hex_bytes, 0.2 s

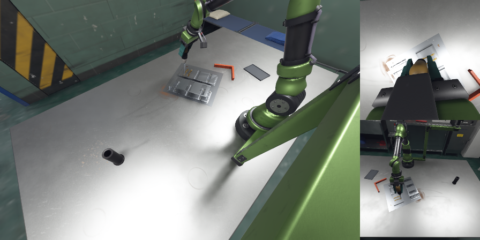R 22 371 677, -29 91 28, 66 -2 75, 37. Camera 531, 0 85 52, 100 0 0

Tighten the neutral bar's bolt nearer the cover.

8068007F7800800800B51
